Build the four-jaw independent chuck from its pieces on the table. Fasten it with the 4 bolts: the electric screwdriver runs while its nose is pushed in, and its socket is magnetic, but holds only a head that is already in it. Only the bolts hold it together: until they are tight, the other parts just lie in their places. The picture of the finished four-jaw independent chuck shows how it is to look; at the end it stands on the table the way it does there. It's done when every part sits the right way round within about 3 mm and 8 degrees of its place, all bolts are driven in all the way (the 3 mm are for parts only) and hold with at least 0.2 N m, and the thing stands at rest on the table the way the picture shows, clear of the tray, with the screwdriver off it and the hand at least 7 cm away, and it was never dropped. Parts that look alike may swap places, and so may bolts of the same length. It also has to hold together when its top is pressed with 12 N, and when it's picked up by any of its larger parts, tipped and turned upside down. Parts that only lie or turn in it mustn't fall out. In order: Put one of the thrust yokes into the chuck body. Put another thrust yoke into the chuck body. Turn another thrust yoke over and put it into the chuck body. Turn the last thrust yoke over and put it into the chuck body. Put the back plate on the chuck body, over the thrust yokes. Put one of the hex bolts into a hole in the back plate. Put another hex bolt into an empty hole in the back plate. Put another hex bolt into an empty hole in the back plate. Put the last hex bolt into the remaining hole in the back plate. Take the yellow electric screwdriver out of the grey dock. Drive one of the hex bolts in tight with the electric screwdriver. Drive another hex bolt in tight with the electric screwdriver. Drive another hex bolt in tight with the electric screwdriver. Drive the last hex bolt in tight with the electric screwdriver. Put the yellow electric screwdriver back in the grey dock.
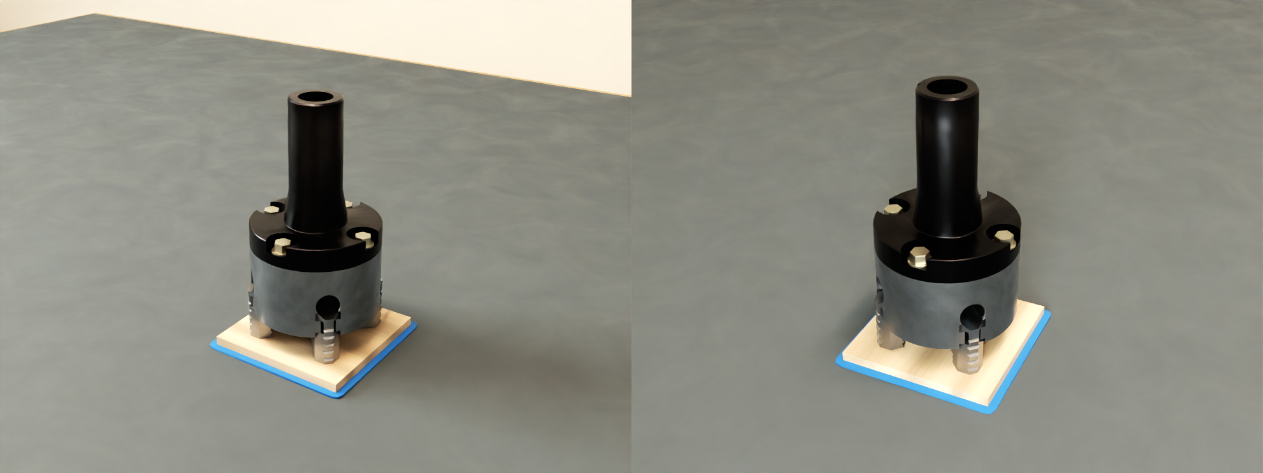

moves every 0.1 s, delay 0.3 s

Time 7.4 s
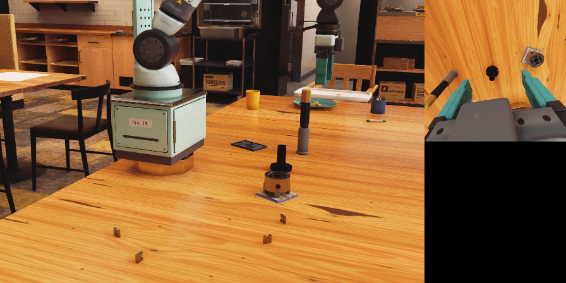C516 R580552596500600500463500407094e509455607

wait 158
R500500497500498500500
R499499494500496499500
R498498488500492499500
R498497481499488499500
R498498477499486498500
R497498474500484497496
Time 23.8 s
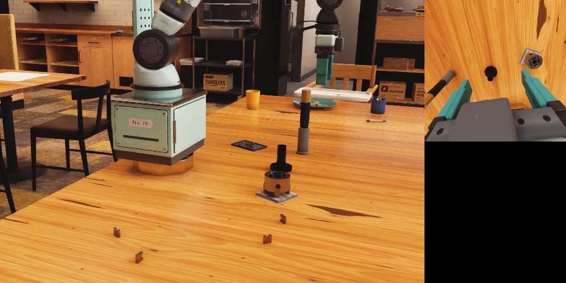C516 R579552593501600500470500405094e508454605

R495500472500482498500
R493503471500481498492
R493506473500482497500
R493508473500482497493
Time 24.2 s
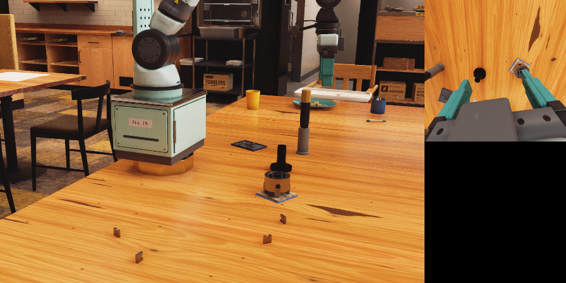C516 R578551582504600500493500400090e506454600

R492511474500482498500
R491513474500483498493
R491514474500482498500
R491514473501482498493
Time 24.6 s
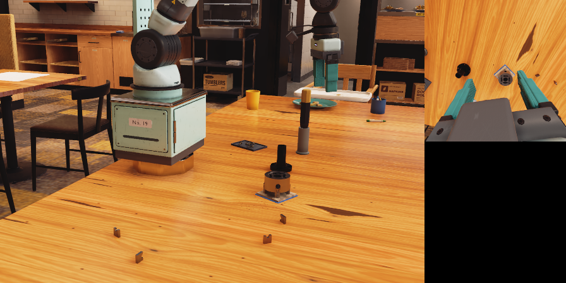C516 R575555570508600502521500402079e504455592

R490516474501482497500
R489519474501482497493
R489520475501482498500
R488521475501482498493
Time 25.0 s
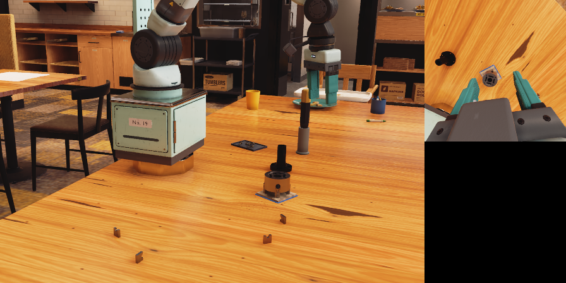C516 R571561558510599505547500412065e503457582

R487522474502482498500
R487522474502482498493
R486523475501482499500
R485524475501482499495
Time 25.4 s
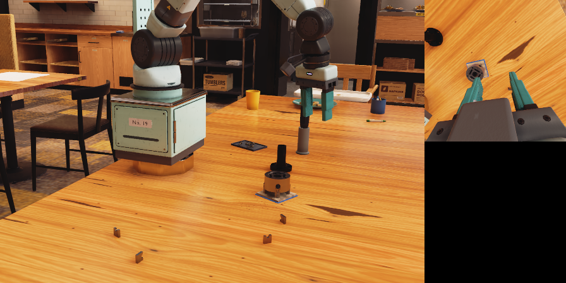C516 R566570547511599511569500428051e501463570

R484527476502483498500
R483530476502482498497
R483532478502482499500
R483534477502482499500
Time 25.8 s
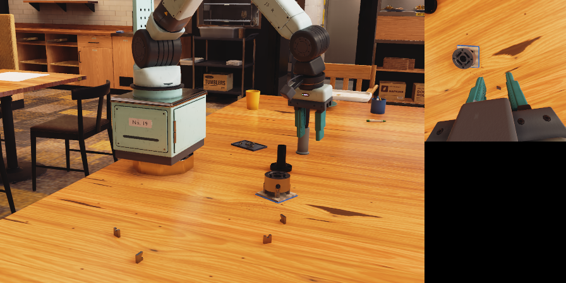C516 R558583535510598517588500452036e499472557

R483536477502482499500
R483536479502483500500
R482538481502484500500
R483540482502484499503
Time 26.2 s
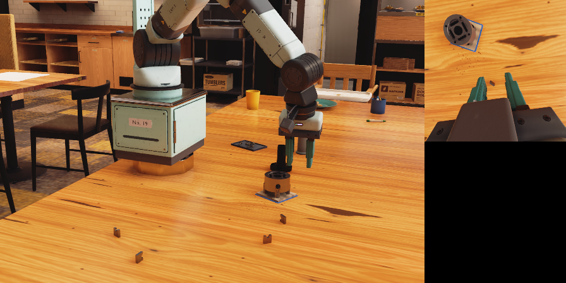C516 R552596526506597522597500475036e497485545

R487535485501487500500
R490529488501491500500
R495519493500496500495
R498510498500499500500
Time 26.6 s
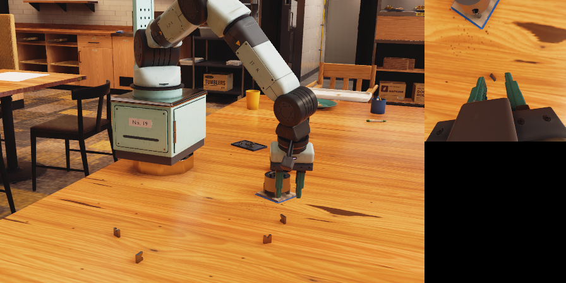C516 R545612518501597526600500498039e496500536

R500504500
R500501500500500500506
hold
hold
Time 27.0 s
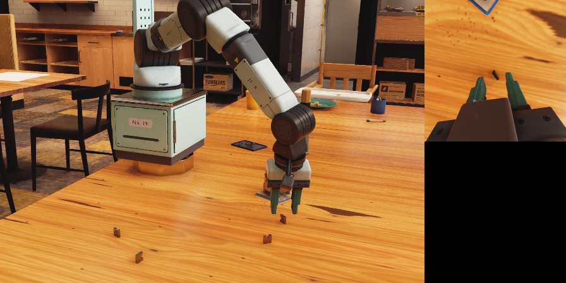C516 R544618516500597526600500502034e496505534

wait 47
R500500500500500500503
R501501499500497500500
R501502499500493500496
R502502498500490500500
R502503497500487500500
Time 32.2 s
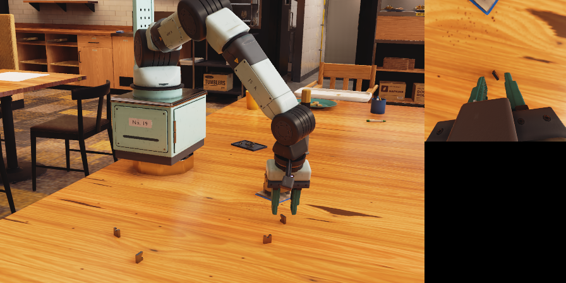C516 R544618516499597526600500505037e496505534

R502504497500486500494
R502504497500485500500
R502503497500486500497
R502505498500488500500
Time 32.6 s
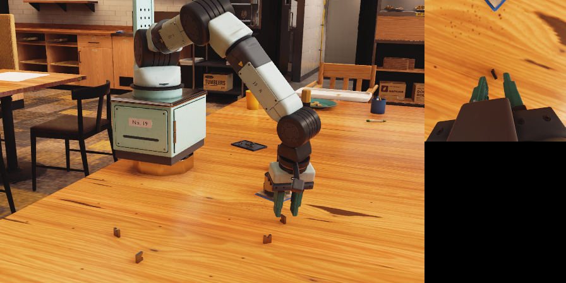C516 R545620515494597526598500522028e498508534

R502505498499489500500
R501505499499492500496
R500505499
R500506500
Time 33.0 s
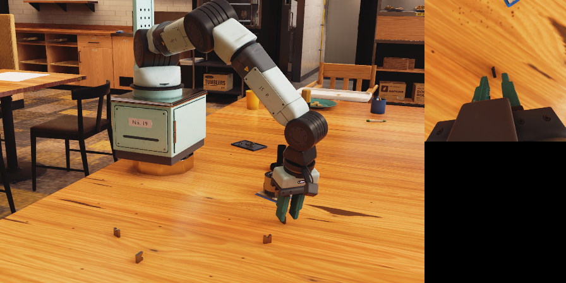C516 R546621514490597524591500540025e500512535

R500505500
R500504500
R500503500
R500502500
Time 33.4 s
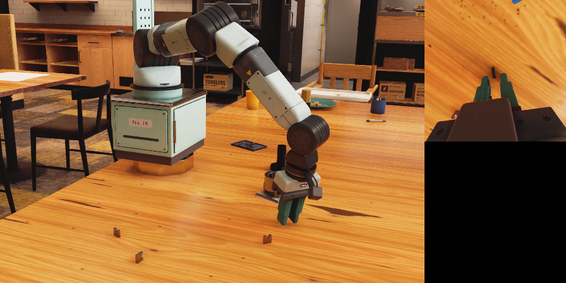C516 R546624514489597523590500543021e501514535

R500502500
R500502500
R500502500
R500502500
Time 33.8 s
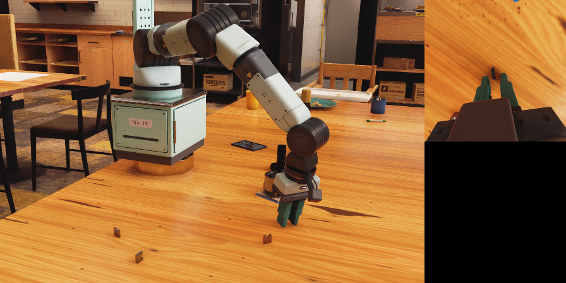C516 R546625514489597523590500543021e501514534

R500502500
R500500500
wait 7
R500500500500500500479
hold
hold
hold
hold
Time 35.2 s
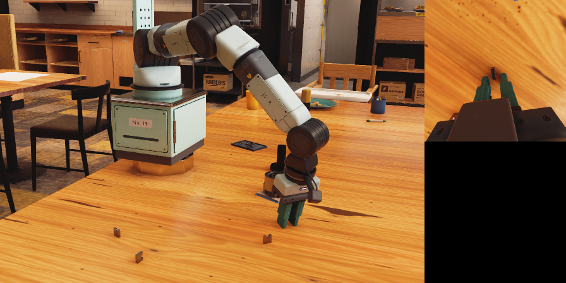C516 R546625514489597523590500543020e501515534

hold
hold
hold
hold
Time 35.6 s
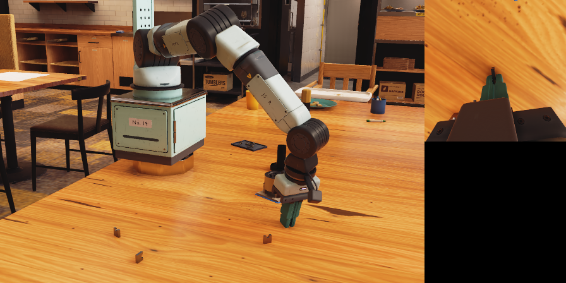C516 R546625514489597523590500543004e501515534

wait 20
R500498500
R500495500
R500489502499500499500
R499483506496501498500
R499478510492503497500
R499475513489504495500
R499474516487504494500
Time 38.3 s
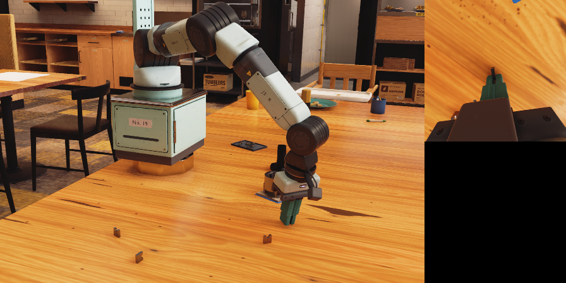C516 R546622515490597521590500543004e500508535

R499476518486505494500
R499479518485505495500
R498481519484505495500
R498484518484505496500
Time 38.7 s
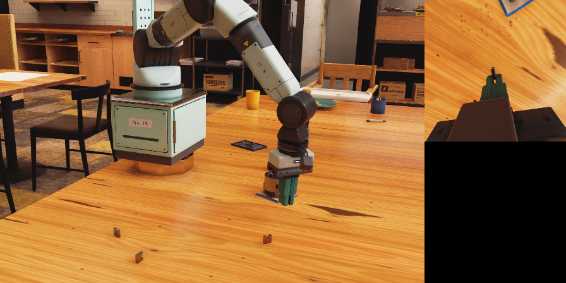C516 R545611521499600504593500537004e500488544

R498485518484505496500
R498487516485505496500
R497490515487505497500
R497491514487505497500
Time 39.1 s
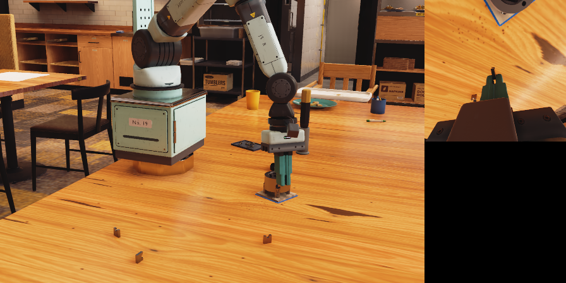C516 R544603529506598481595500530004e512473567

R497491514487504497500
R498491514486504498500
R498492515484505498500
R497492517483505497500e523541590
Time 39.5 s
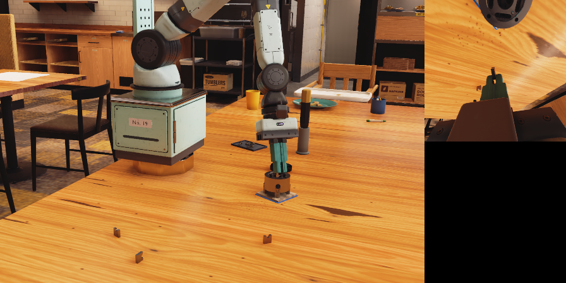C516 R543599536509592461597500523004e528474599

R497493516483505498500
R497494517483505498500
R496496518482505498500
R495498517482505499500
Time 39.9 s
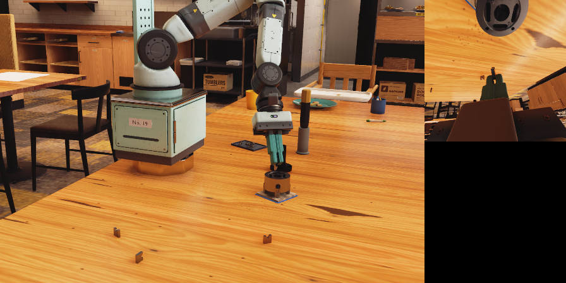C516 R541595543510580441599500516004e537489635

R495500517483506499500
R494502516483506499500
R494506516483505500500
R494508516484505501500
